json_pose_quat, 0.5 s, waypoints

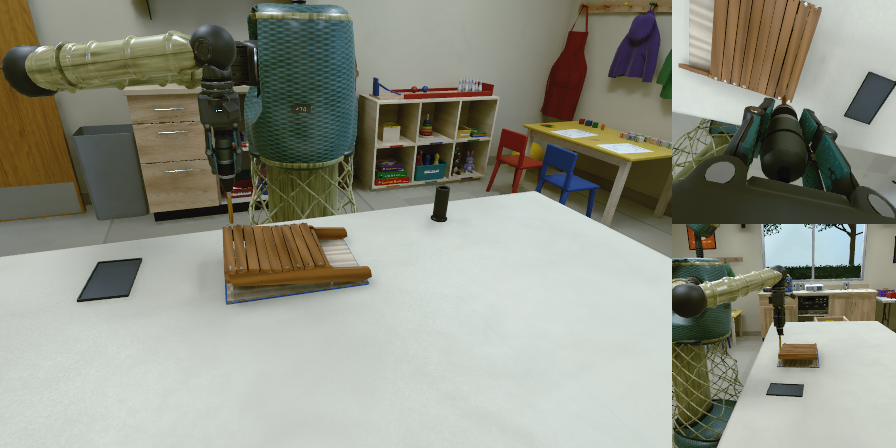R 585 -167 234, 0 0 -100, 18 -98 0, 35. Base. Camera 1463 4 517, -89 8 -45, 8 100 2
{"arm": {"position": [0.585, -0.167, 0.234], "rotation": [0.000, 0.996, 0.089, 0.002], "gripper": 0.035}, "base": [0.000, 0.000, 0.000]}

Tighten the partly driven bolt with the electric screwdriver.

{"arm": {"position": [0.578, -0.157, 0.233], "gripper": 0.025}}
